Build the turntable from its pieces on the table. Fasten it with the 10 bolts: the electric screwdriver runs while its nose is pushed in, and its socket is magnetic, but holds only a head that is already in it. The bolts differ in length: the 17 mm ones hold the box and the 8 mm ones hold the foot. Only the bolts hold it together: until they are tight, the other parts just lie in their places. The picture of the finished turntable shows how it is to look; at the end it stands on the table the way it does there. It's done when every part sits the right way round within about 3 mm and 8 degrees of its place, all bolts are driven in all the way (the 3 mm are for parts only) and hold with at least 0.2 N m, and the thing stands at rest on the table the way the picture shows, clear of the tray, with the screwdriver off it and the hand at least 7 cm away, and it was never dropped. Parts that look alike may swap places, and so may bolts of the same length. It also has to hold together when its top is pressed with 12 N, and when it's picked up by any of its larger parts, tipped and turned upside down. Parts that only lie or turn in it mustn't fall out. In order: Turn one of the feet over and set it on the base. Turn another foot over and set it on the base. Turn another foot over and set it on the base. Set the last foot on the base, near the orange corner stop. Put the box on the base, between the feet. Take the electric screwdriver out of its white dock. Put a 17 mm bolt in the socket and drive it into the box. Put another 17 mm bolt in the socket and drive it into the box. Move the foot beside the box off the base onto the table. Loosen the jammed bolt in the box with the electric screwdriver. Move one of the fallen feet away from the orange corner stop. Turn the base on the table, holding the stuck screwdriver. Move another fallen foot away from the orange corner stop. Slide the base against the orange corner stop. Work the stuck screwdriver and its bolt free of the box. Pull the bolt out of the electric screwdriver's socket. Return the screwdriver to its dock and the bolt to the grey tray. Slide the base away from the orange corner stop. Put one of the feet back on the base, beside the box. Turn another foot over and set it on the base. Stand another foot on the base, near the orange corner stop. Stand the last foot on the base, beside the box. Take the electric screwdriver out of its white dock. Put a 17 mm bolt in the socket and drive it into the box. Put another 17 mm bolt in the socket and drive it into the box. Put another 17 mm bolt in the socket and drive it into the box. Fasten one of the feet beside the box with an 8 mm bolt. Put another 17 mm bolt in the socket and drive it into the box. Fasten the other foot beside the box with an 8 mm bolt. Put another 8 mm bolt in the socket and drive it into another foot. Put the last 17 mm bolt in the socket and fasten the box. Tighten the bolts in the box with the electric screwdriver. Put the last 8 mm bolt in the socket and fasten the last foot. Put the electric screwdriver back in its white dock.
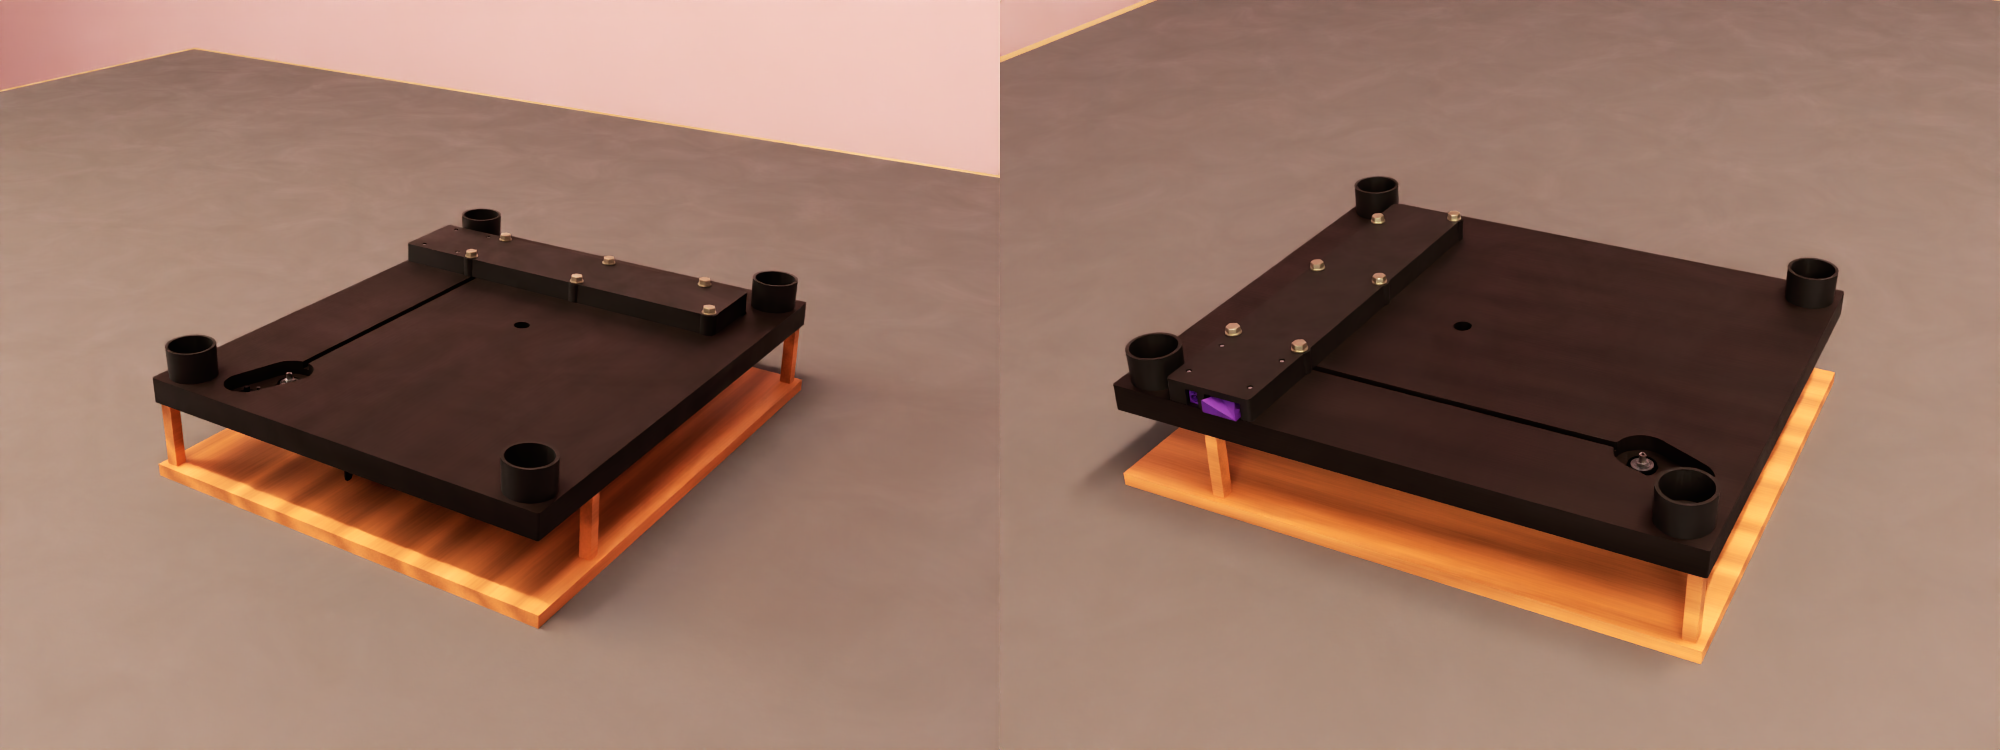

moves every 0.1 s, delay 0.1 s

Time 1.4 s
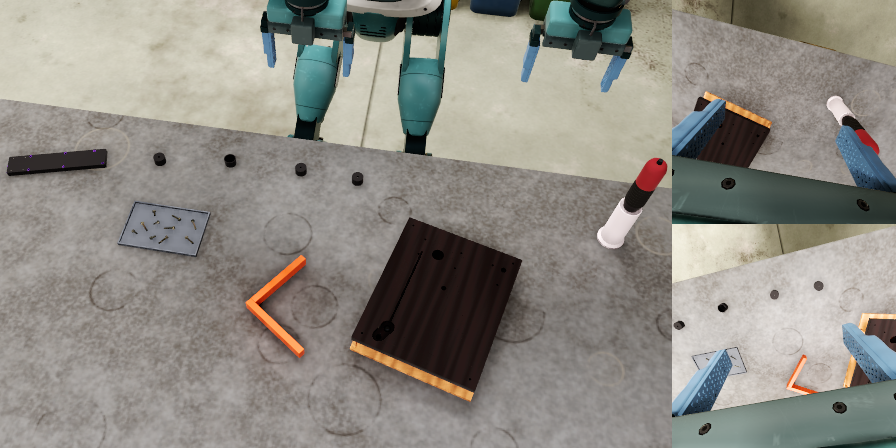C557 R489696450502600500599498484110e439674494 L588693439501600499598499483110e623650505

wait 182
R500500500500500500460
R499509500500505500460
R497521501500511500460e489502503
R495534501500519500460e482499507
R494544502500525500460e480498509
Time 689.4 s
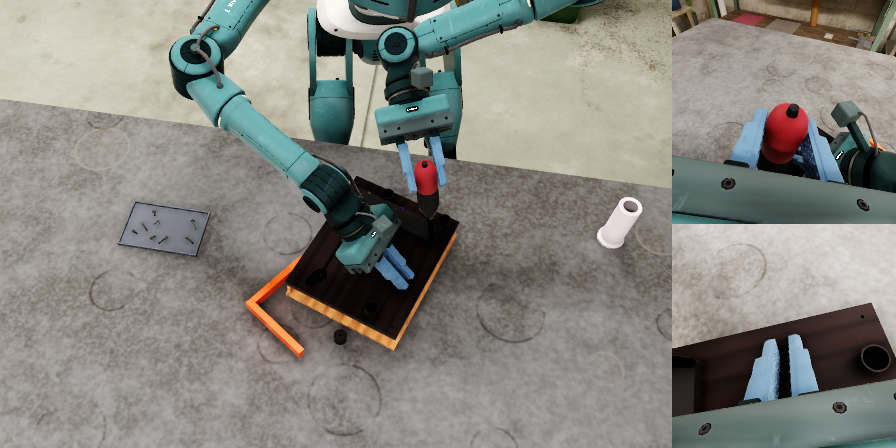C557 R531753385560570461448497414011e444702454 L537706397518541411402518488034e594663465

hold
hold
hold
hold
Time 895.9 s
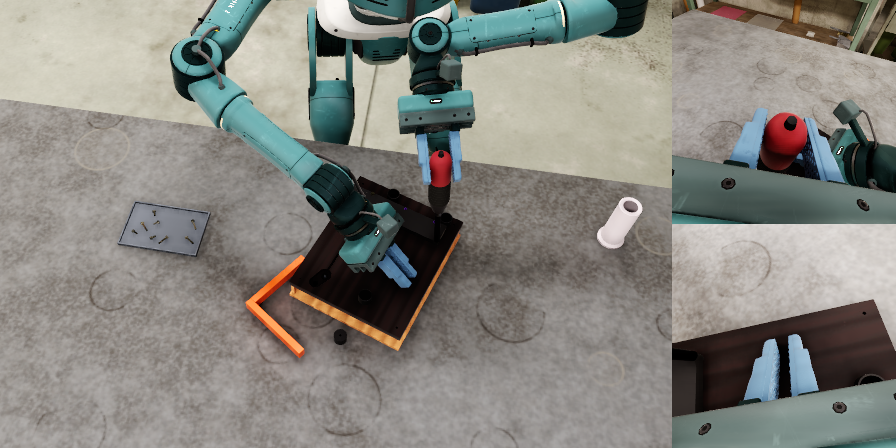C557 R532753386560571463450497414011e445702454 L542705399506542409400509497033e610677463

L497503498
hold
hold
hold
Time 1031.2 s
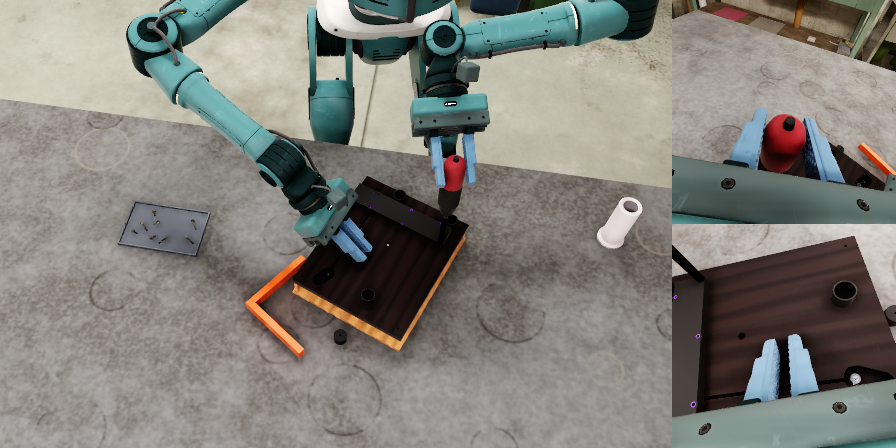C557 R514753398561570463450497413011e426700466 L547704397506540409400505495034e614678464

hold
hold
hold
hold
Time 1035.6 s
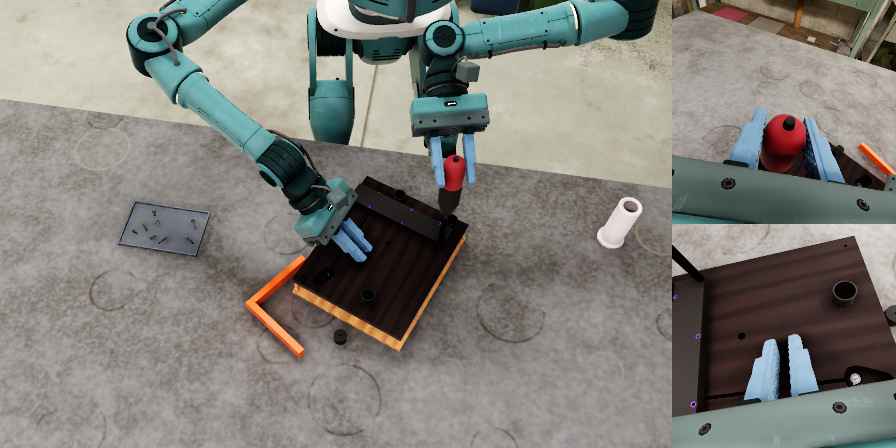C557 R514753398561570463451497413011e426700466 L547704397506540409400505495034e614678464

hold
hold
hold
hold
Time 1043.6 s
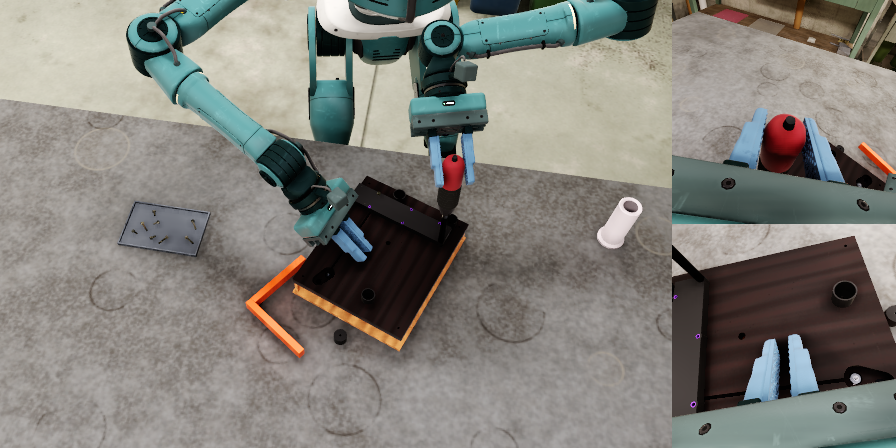C557 R514753398561570463451497413011e426700466 L547704397507540409400506495034e614678464

hold
hold
hold
hold
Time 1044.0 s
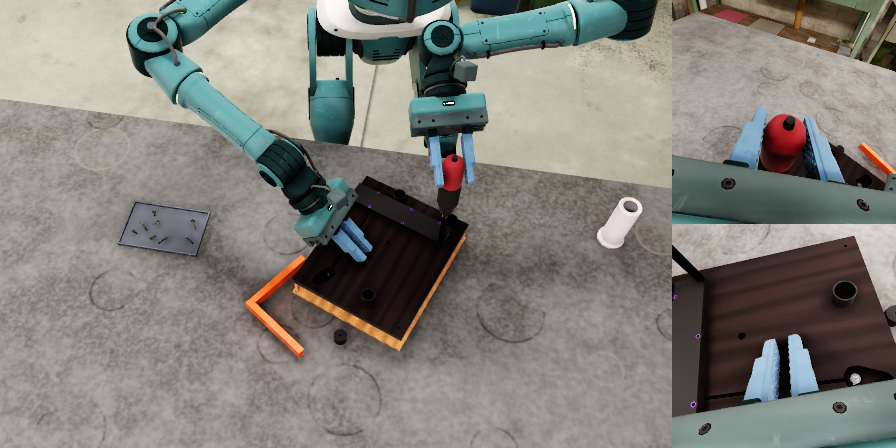C557 R514753398561570463451497413011e426700466 L547704397507540409400506495034e614678464

hold
hold
hold
hold
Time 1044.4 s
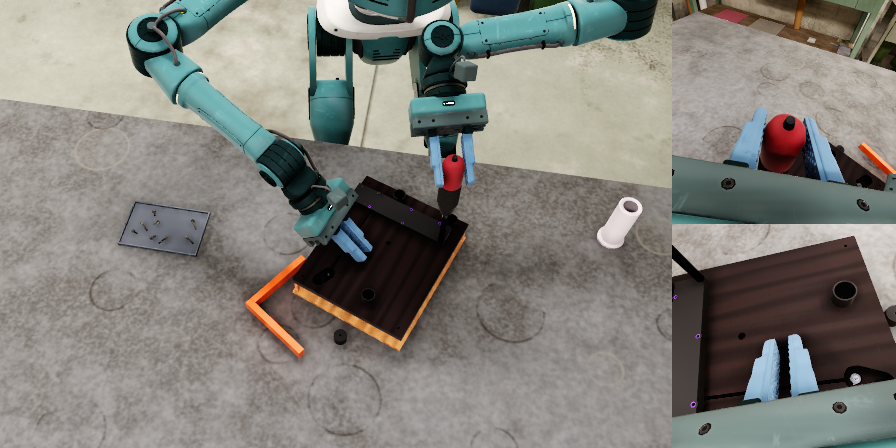C557 R514753398561570463451497413011e426700466 L547704397507540408400506495034e614678464

hold
hold
hold
hold
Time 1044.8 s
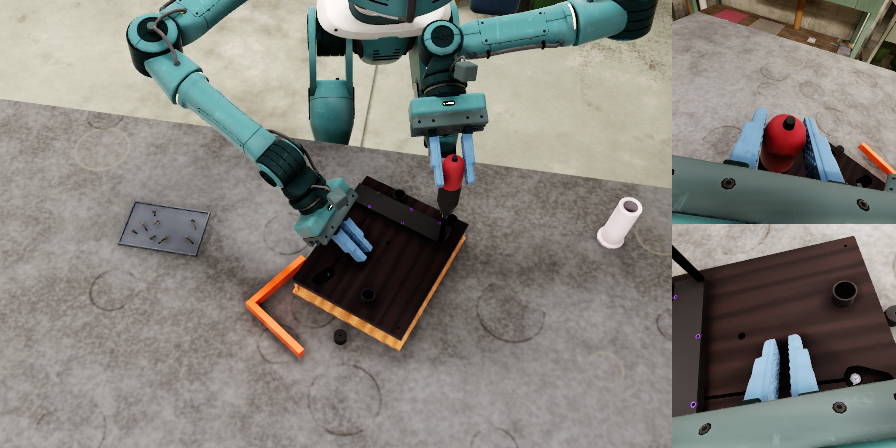C557 R514753398561570463451497413011e426700466 L547704397507540408400506495034e614678464

hold
hold
hold
hold
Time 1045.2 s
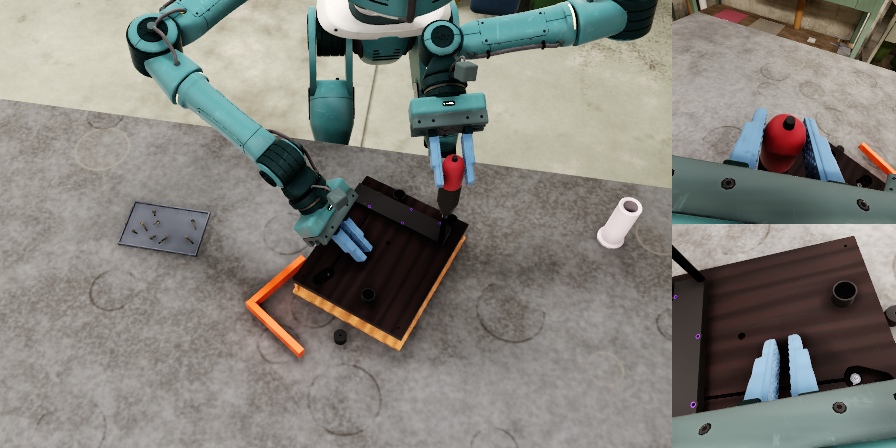C557 R514753398561570463451497413011e426700466 L547704397507540408400506495034e614678464

hold
hold
hold
hold
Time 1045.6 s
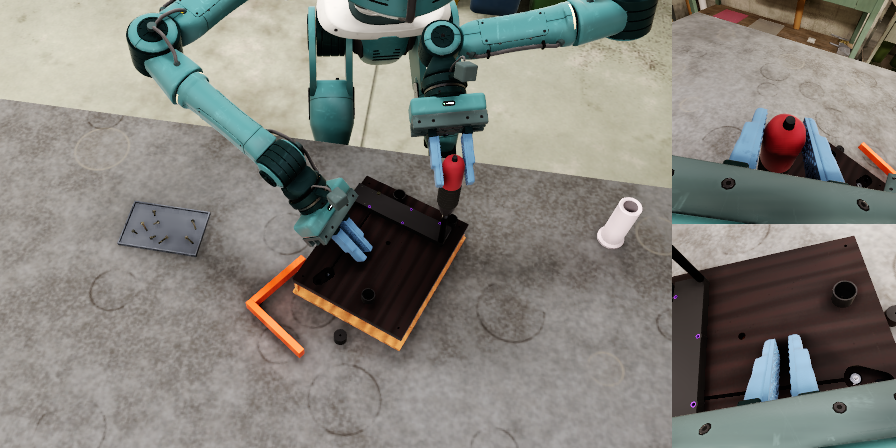C557 R514753398561570463451497413011e426700466 L547704397507540408400506495034e614678464

hold
hold
hold
hold
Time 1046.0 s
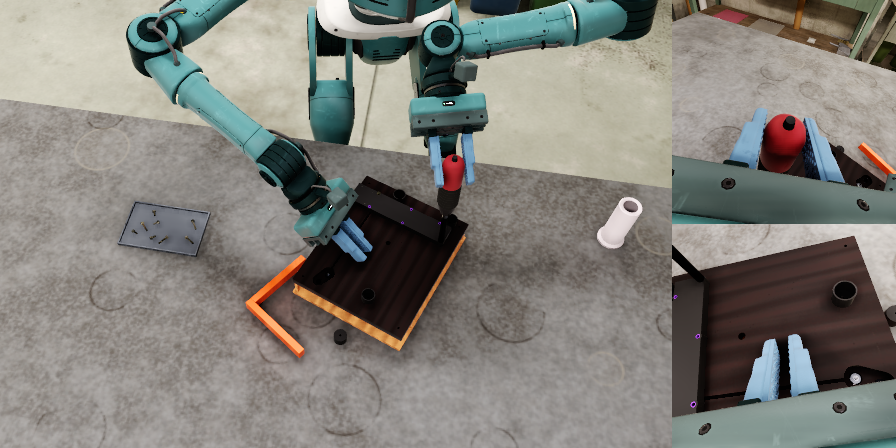C557 R514753398561570463451497413011e426700466 L547704397507540408400506495034e614678464

hold
hold
hold
hold
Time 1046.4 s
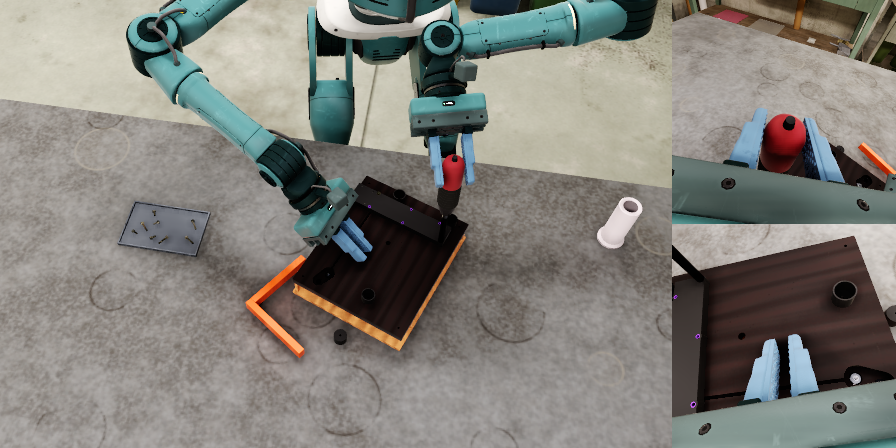C557 R514753398561570463451497413011e426700466 L547704397507540408400506495034e614678464

hold
hold
hold
hold
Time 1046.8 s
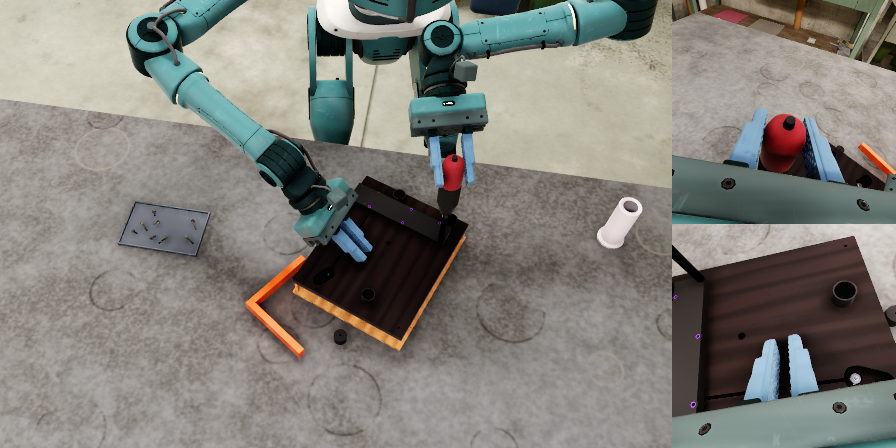C557 R514753398561570463451497413011e426700466 L547704397507540408400506495034e614678464

hold
hold
hold
hold
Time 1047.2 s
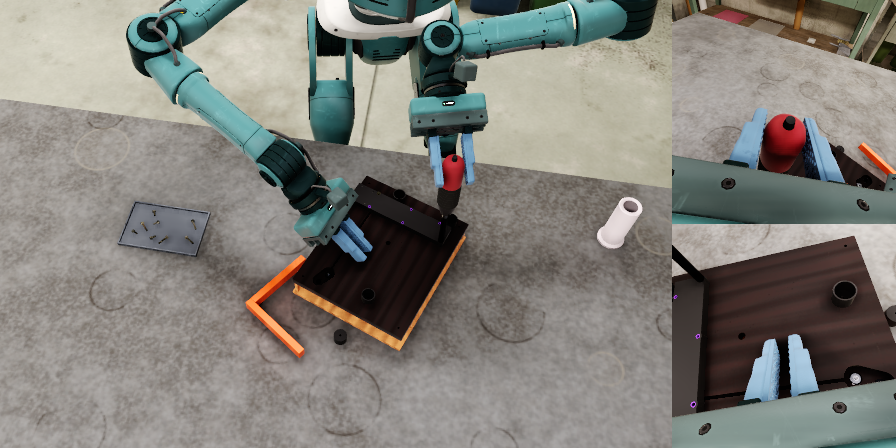C557 R514753398561570463451497413011e426700466 L547704397507539408400506495034e614678464

hold
hold
hold
hold
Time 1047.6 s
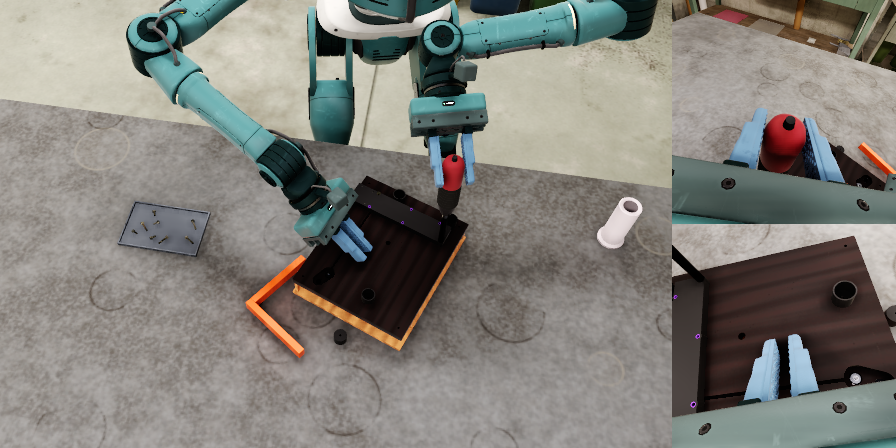C557 R514753398561570463451497413011e426700466 L547704397507540408400506495034e614678464

hold
hold
hold
hold
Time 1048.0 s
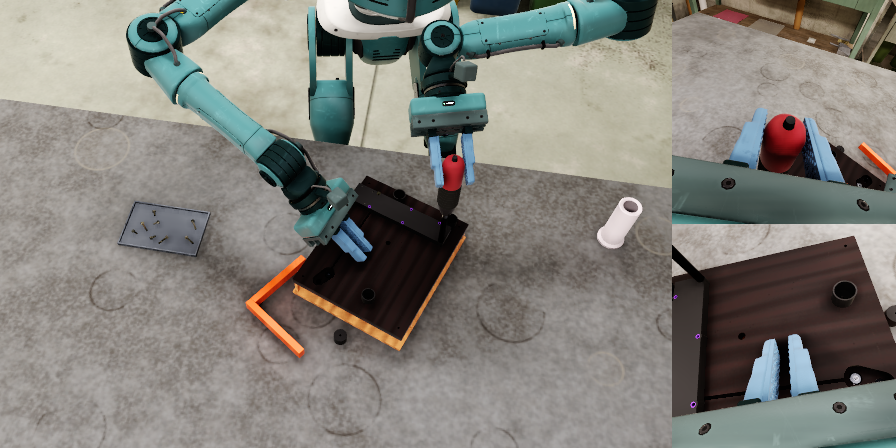C557 R514753398561570463451497413011e426700466 L547704397507540408400506495034e614678464

hold
hold
hold
hold
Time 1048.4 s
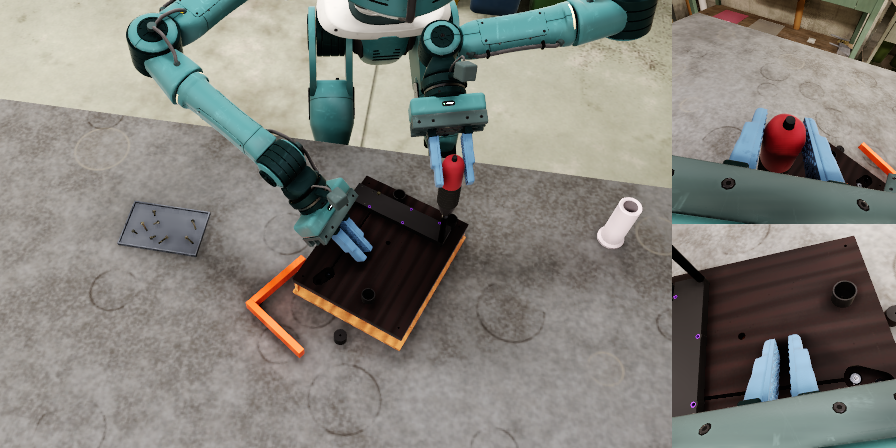C557 R514753398561570463451497413011e426700466 L547704397507540408400506495034e614678464

hold
hold
hold
hold
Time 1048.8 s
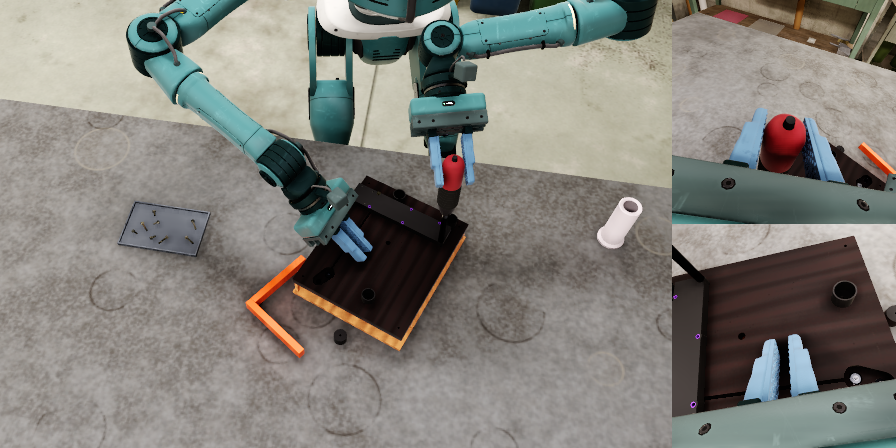C557 R514753398561570463451497413011e426700466 L547704397507540408400506495034e614678464

hold
hold
hold
hold
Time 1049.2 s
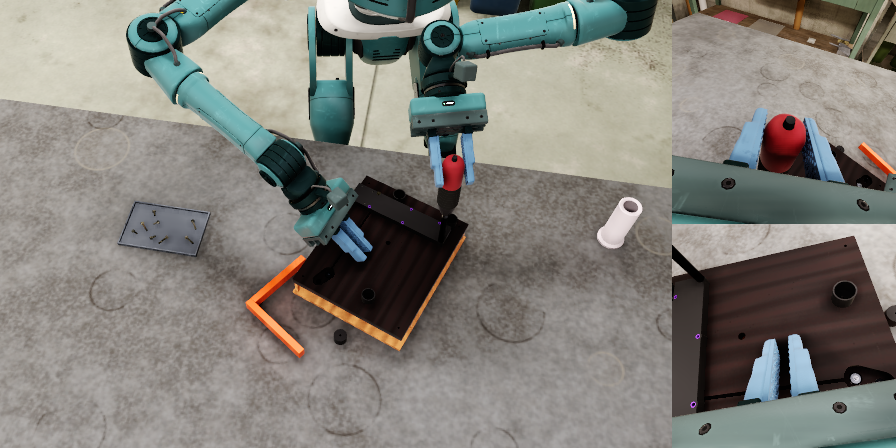C557 R514753398561570463451497413011e426700466 L547704397507540408400506495034e614678464

hold
hold
hold
hold
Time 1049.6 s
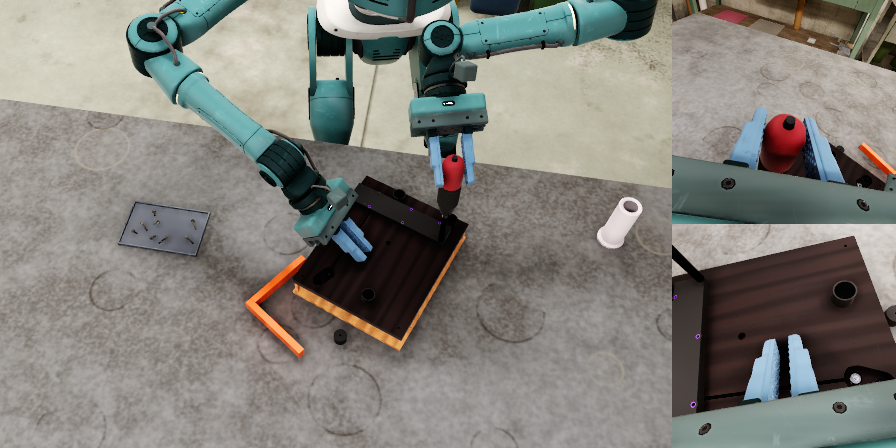C557 R514753398561570463451497413011e426700466 L547704397507540408400506495034e614678464

hold
hold
hold
hold
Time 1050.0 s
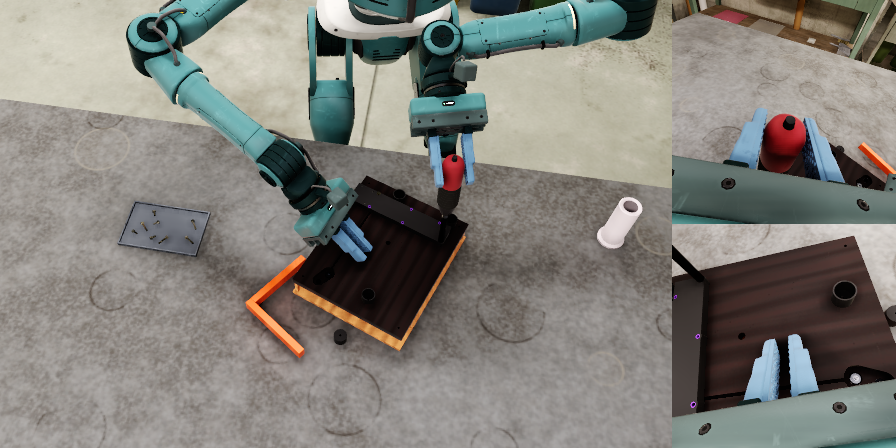C557 R514753398561570463451497413011e426700466 L547704397507540408400506495034e614678464

hold
hold
hold
hold
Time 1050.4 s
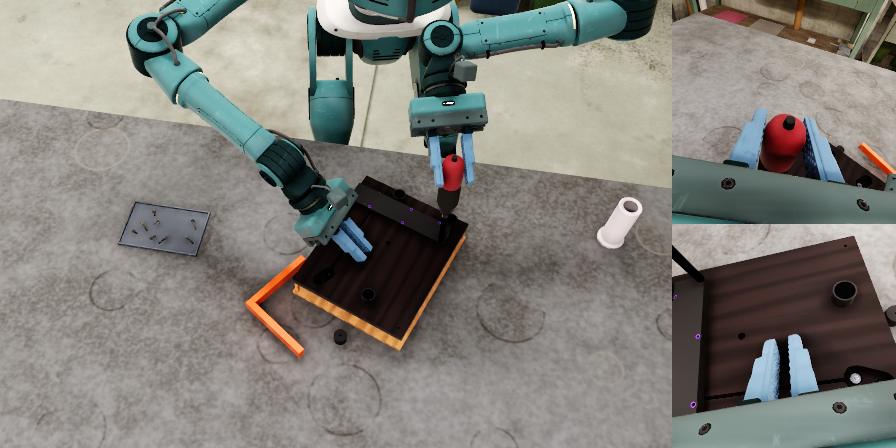C557 R514753398561570463451497413011e426700466 L547704397507540408400506495034e614678464

hold
hold
hold
hold
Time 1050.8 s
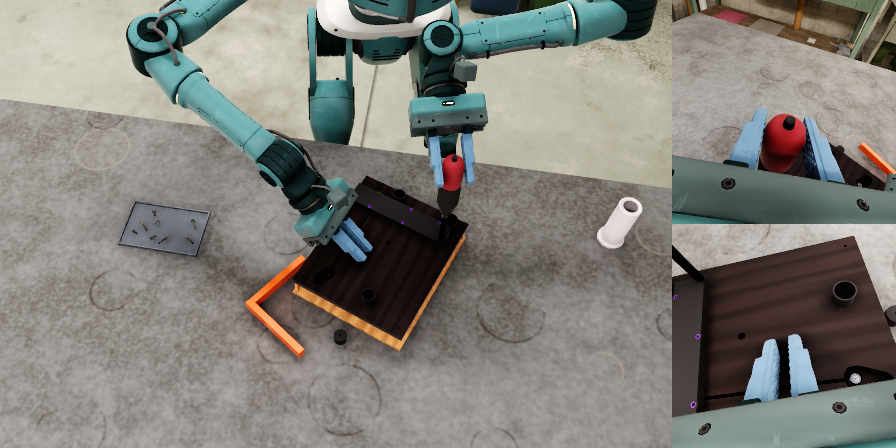C557 R514753398561570463451497413011e426700466 L547704397507540408400506495034e614678464

hold
hold
hold
hold
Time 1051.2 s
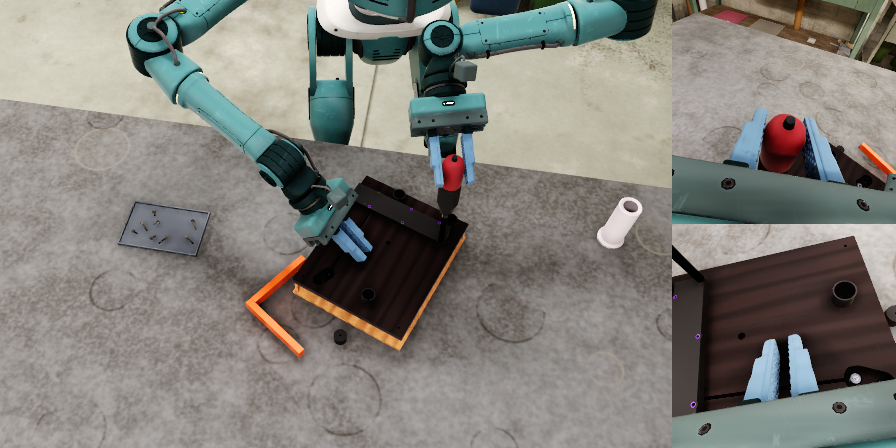C557 R514753398561570463451497413011e426700466 L547704397507540408400506495034e614678464

hold
hold
hold
hold
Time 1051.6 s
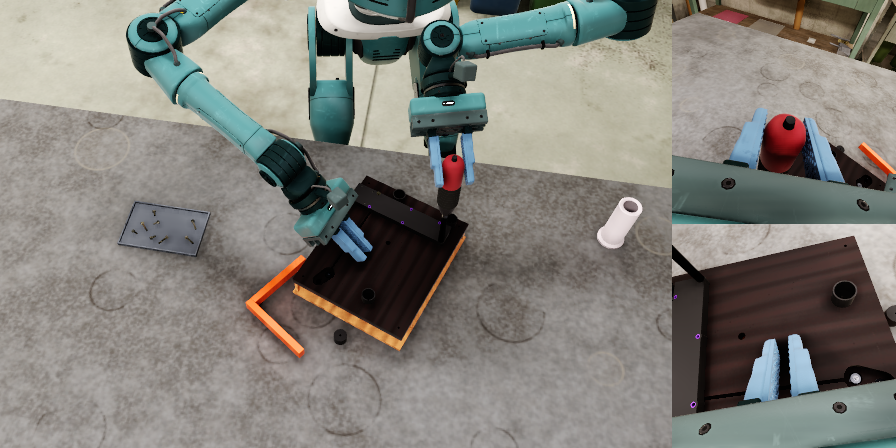C557 R514753398561570463451497413011e426700466 L547704397507540408400506495034e614678464

hold
hold
hold
hold
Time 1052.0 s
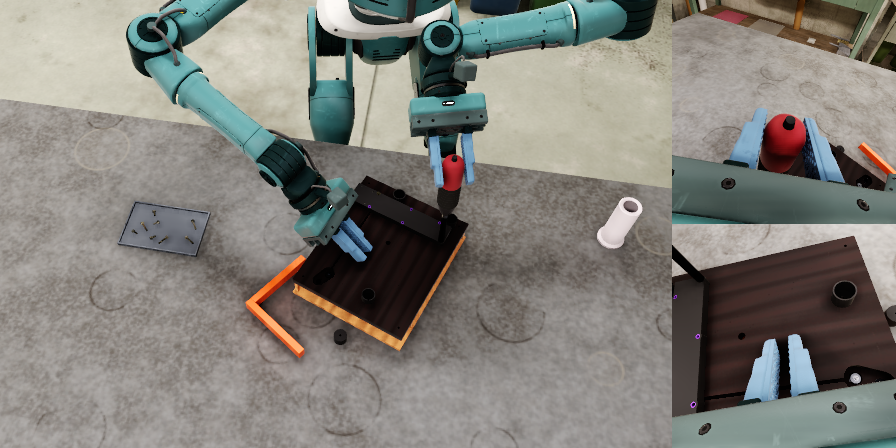C557 R514753398561570463451497413011e426700466 L547704397507539408400506495034e614678464

hold
hold
hold
hold
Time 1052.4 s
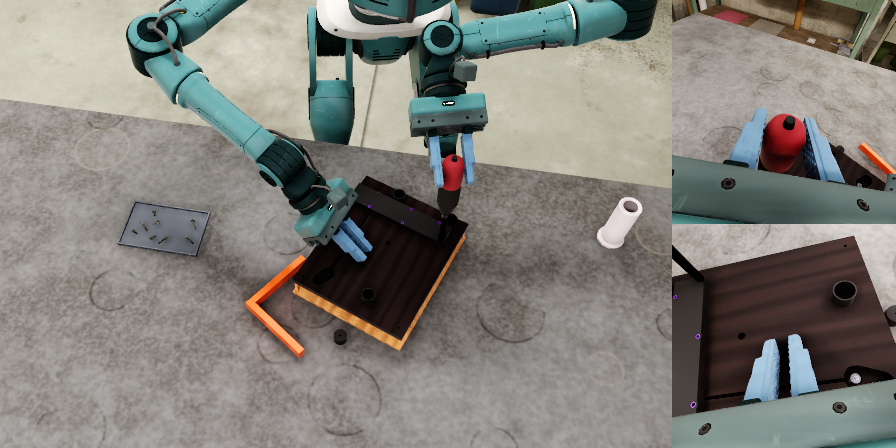C557 R514753398561570463451497413011e426700466 L547704397507539408400506495034e614678464

hold
hold
hold
hold
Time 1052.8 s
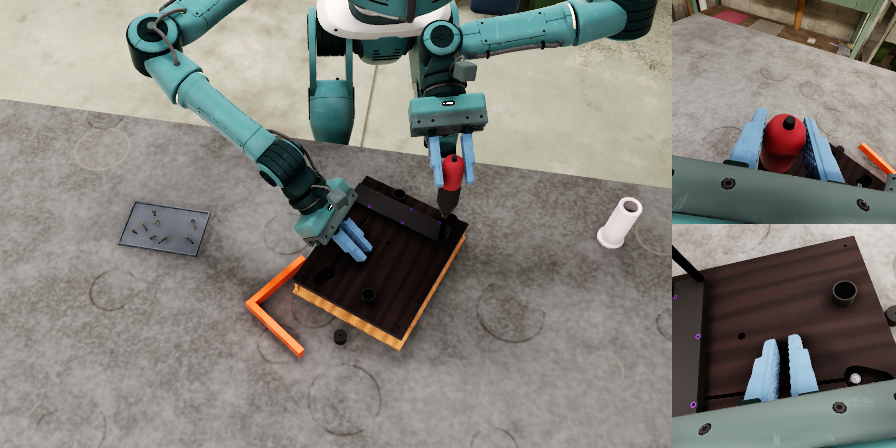C557 R514753398561570463451497413011e426700466 L547704397507539408400506495034e614678464

hold
hold
hold
hold
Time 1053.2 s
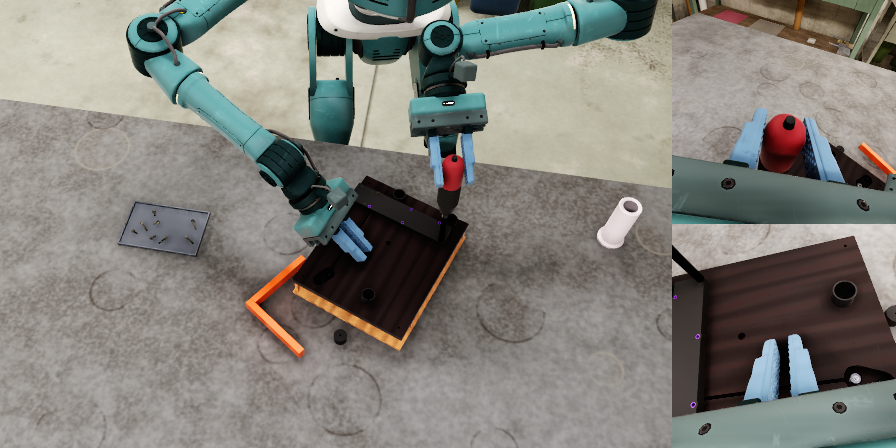C557 R514753398561570463451497413011e426700466 L547704397507539408400506495034e614678464

hold
hold
hold
hold
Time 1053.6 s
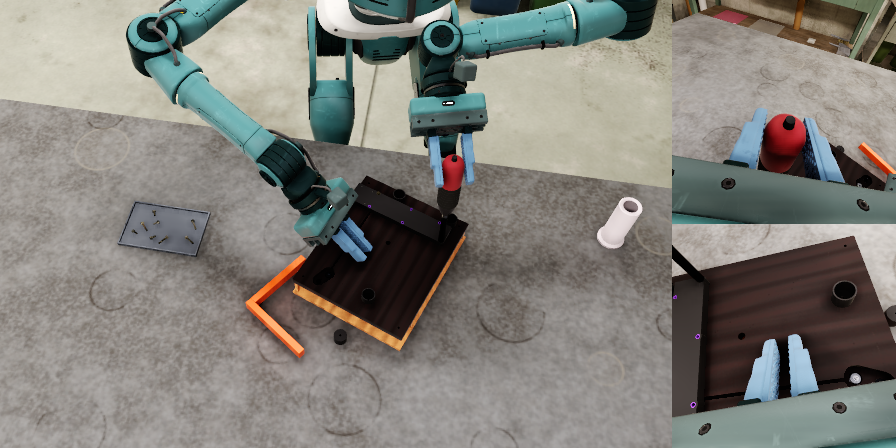C557 R514753398561570463451497413011e426700466 L547704397507539408400506495034e614678464

hold
hold
hold
hold
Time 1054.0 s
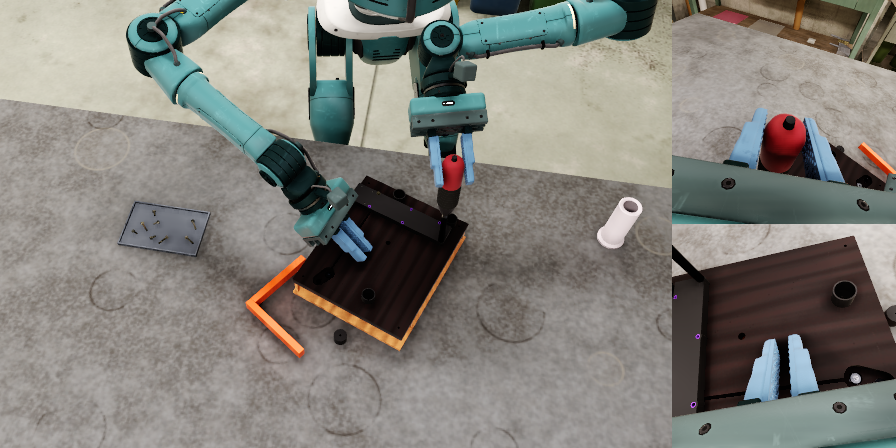C557 R514753398561570463451497413011e426700466 L547704397507539408400506495034e614678464

hold
hold
hold
hold
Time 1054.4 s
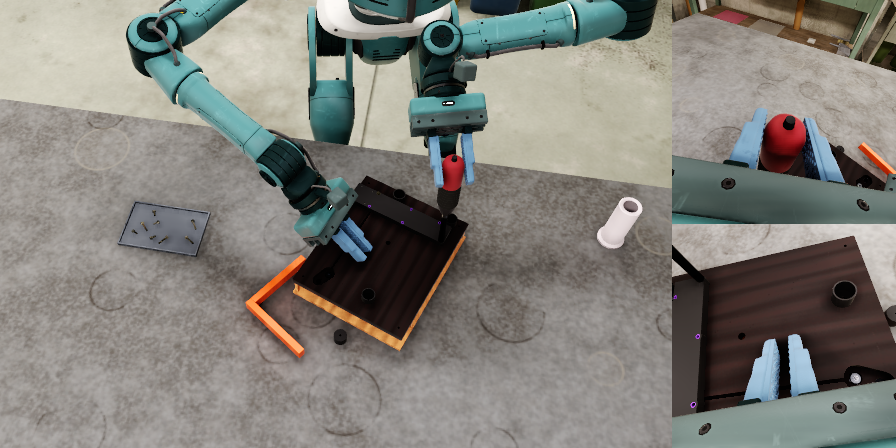C557 R514753398561570463451497413011e426700466 L547704397507539408400506495034e614678464

L494503505501501498500
hold
L493502506
L493502506501501497500
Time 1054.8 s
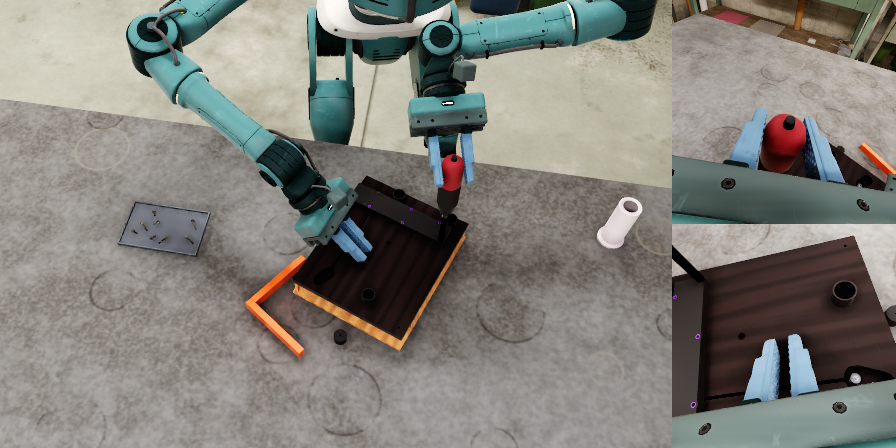C557 R514753398561570463451497413011e426700466 L547704397507539408400507495034e614678464

hold
hold
hold
hold
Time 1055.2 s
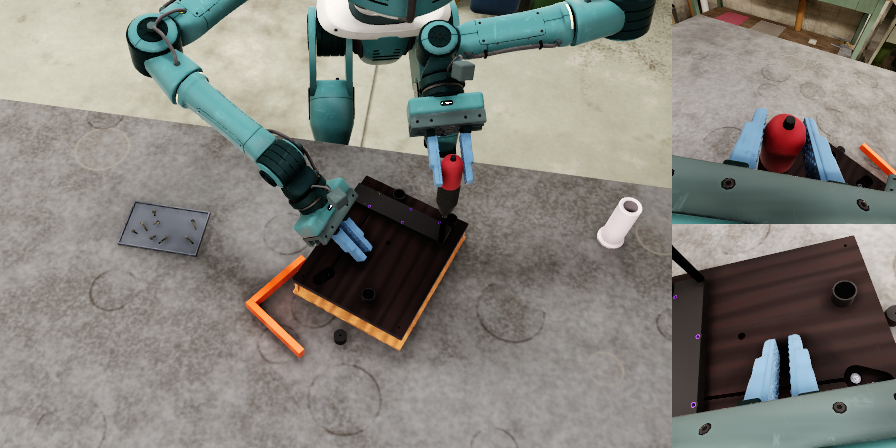C557 R514753398561570463451497413011e426700466 L546704397508539408400507495034e613678464

hold
hold
hold
hold
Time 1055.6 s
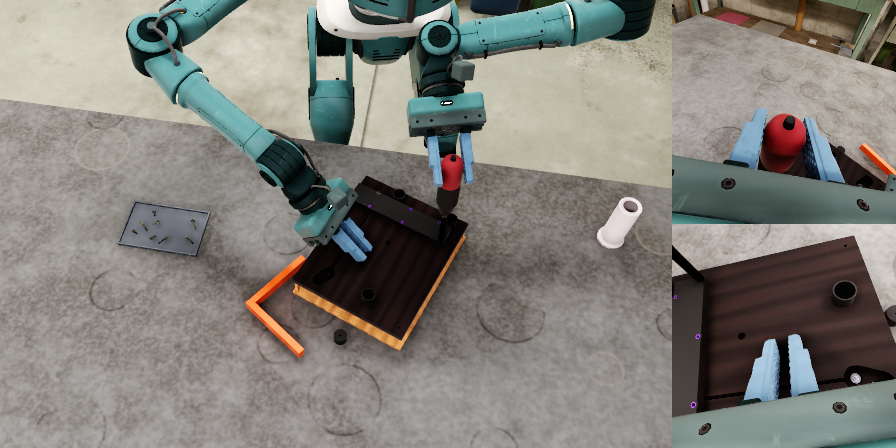C557 R514753398561570463451497413011e426700466 L546704397508539408400507495034e613678464

hold
hold
hold
hold
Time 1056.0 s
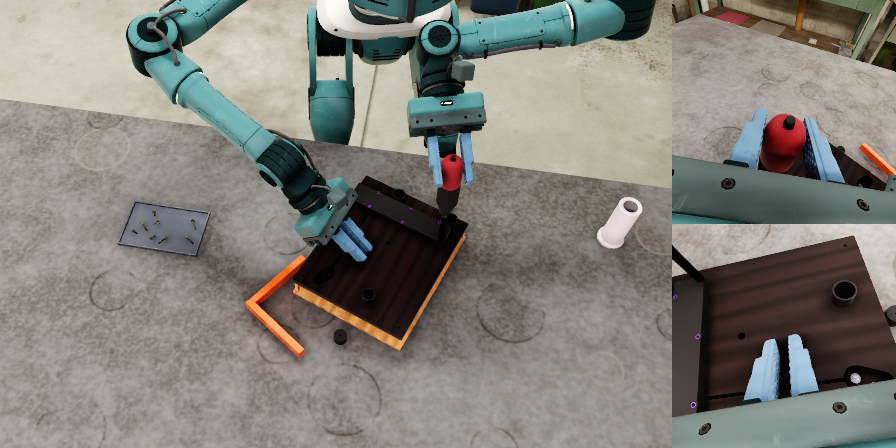C557 R514753398561570463451497413011e426700466 L546704397508539408400507495034e613678464

hold
hold
hold
hold
